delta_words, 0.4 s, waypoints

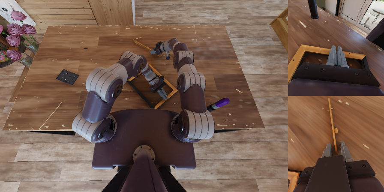R 76 745 714, -56 71 43, 60 0 80, 32. L 146 730 284, 58 46 -67, -76 0 -65, 7. Base. Head 0 68. Camera 766, 0 93 37, 100 0 0

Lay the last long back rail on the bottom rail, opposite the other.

R right 1 close 32 L down 2 tipaway 0 close 7 B500500500
